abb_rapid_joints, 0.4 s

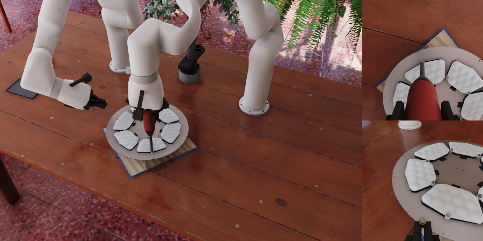R joints 8 23 -12 119 50 88 29, 433 -174 118, -44 75 -49, 86 50 0, 2. L joints 92 24 -76 104 25 72 24, 517 97 245, 0 0 -100, 26 -97 0, 36. Camera 1195 552 1015, -64 -32 -70, -44 90 0
T_ROB_R: MoveAbsJ [8.0,23.1,-11.9,119.2,50.2,87.5,28.9], vmax, fine, tool0;
T_ROB_R: g_MoveTo 1.8;
T_ROB_L: MoveAbsJ [92.3,24.1,-76.4,103.6,25.1,72.5,24.0], vmax, fine, tool0;
T_ROB_L: g_MoveTo 36.5;

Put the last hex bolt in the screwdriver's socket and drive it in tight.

T_ROB_R: g_MoveTo 0.4;
T_ROB_L: MoveAbsJ [93.1,23.0,-77.4,101.9,23.7,74.4,25.0], vmax, fine, tool0;
T_ROB_L: g_MoveTo 0.0;
